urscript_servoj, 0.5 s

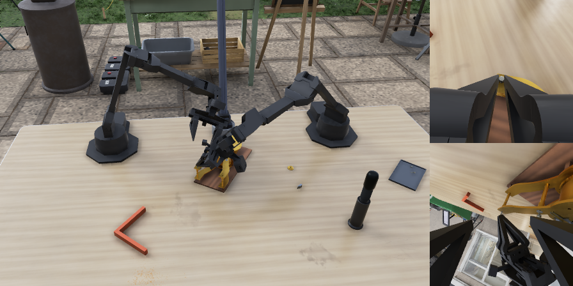R joints 91 22 99 -50 90 -83, 212 -107 120, 77 -31 -55, 6 91 -42, 66. L joints 58 46 54 37 58 -69, 308 -126 88, -22 -62 -75, -93 37 -4, 6. Camera 1282 -183 918, -79 9 -60, 11 99 0
servoj([1.5856, 0.3814, 1.7201, -0.8791, 1.5655, -1.4455]) # right
rq_move(2) # right
servoj([1.0145, 0.8026, 0.9412, 0.6503, 1.0039, -1.1998]) # left
rq_move(232) # left

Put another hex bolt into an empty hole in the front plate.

servoj([1.0147, 0.8076, 0.9403, 0.6524, 1.0009, -1.2045]) # left
rq_move(255) # left
